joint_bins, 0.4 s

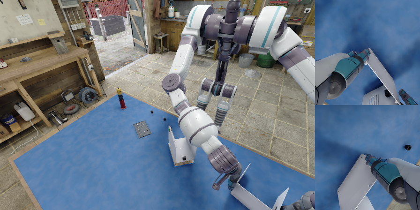R joints 70 -6 -82 55 -82 66 -21, 611 404 127, -4 93 -37, -53 -33 -78, 36, tips 72 128 92, 38 178 119, 6 190 125. L joints 40 53 -30 76 84 -103 86, 586 434 145, -30 -85 -43, 5 -46 89, 37, tips 73 -127 92, 38 -179 117, 6 -191 124. Torso joints 560. Base. Camera 1039 244 843, -60 -49 -64, -60 80 -5

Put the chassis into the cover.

128 128 128 128 128 128 128 47 128 128 128 128 128 127 128 128 128 128 128 128 128 128 128 128 48 127 127 128 128 130 129 128 129 129 128 128 128 128
